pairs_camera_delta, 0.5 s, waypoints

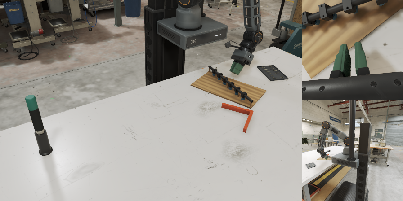R 418 -148 1431, -44 89 10, -36 -28 89, 12. Base. Camera 732, -1 -82 -57

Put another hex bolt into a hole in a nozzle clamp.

position x=+124 y=+9 z=+3 rotation rx=+4.6 ry=+16.2 rz=-28.8 | base forward=+0 left=+0 turn_left=+0.0
